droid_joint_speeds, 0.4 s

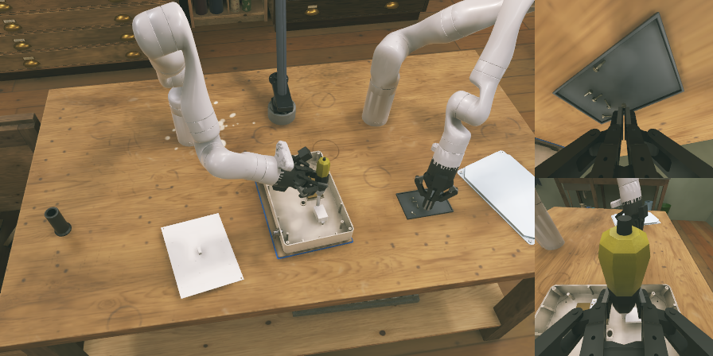R joints 4 41 -13 115 -80 51 -29, 430 26 162, -7 86 -51, 100 9 1, 32. L joints -48 45 -45 127 79 16 151, 468 369 40, 29 -17 -94, 52 85 0, 2. Camera 1148 -214 1131, -61 8 -79, 14 99 0

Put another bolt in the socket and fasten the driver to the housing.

[0.00, 0.00, 0.00, 0.00, 0.00, 0.00, 0.00, 0.72, -0.04, -0.01, 0.10, 0.06, 0.17, -0.10, -0.08, 1.00]
